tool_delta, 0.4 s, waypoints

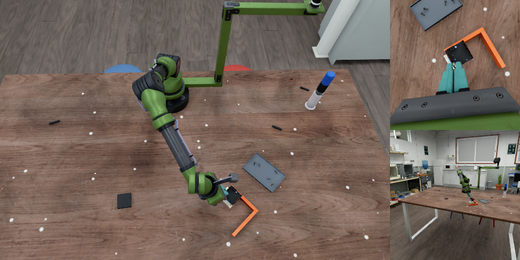R 118 923 293, 45 88 16, 39 -3 -92, 6. Camera 1013, 2 86 51, 100 -2 0

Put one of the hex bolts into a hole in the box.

R490500510502501504499
